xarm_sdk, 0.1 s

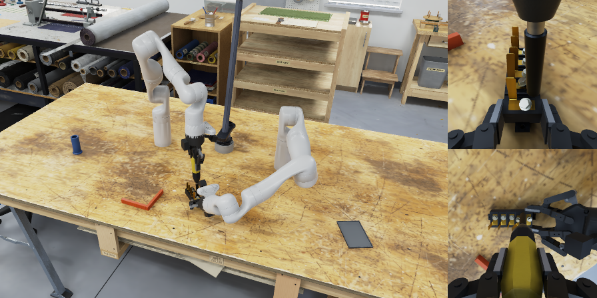R 454 20 197, 0 2 -100, 69 72 2, 31. L 481 41 24, -59 -61 -52, -72 70 0, 36. Camera 1671 512 1078, -81 -25 -53, -31 95 3
right.set_servo_cartesian([454.5, 20.1, 197.3, 178.9, -0.7, 136.0])
right.set_gripper_position(305)
left.set_servo_cartesian([480.6, 40.8, 24.4, -179.7, -58.5, -134.3])
left.set_gripper_position(360)

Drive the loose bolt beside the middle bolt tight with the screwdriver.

right.set_servo_cartesian([453.1, 18.7, 191.7, 179.5, -0.9, 136.0])
right.set_gripper_position(4)
left.set_servo_cartesian([479.8, 41.3, 18.5, -179.7, -58.0, -134.3])
left.set_gripper_position(264)
